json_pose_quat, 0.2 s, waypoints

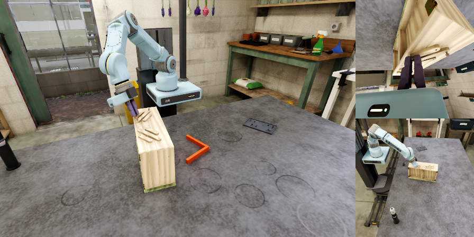R 593 -336 192, 33 22 -92, -49 87 3, 6. Base. Camera 1268 -449 521, -81 35 -48, 41 91 -2
{"arm": {"position": [0.593, -0.336, 0.192], "rotation": [0.189, -0.247, 0.948, 0.064], "gripper": 0.006}, "base": [0.000, 0.000, 0.000]}

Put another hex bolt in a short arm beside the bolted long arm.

{"arm": {"position": [0.592, -0.335, 0.190], "rotation": [0.190, -0.176, 0.964, 0.054], "gripper": 0.000}}
